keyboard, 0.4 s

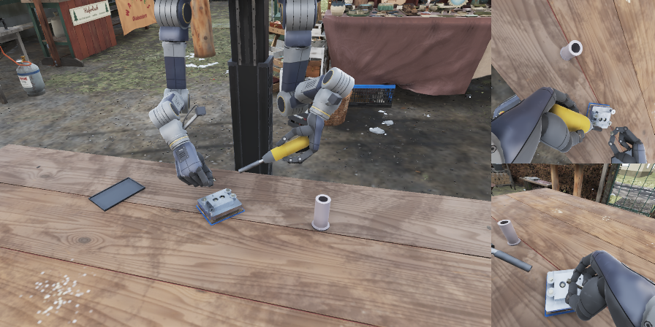R -119 578 811, 51 85 7, 9 3 -100, 0, tips 19 40 105, 20 54 107, 7 45 63, -10 43 56, -22 42 51. L 90 497 844, -93 36 -9, -37 -86 35, 28, tips 16 -24 124, 23 -67 125, 6 -67 125, -11 -43 56, -22 -42 51. Base. Camera 662, -2 54 84, 100 4 0

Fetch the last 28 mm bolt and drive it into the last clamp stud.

R> d29 f23 s13 k1 q9 l2 L> d7 f29 w3 i6 q9 j5 x15
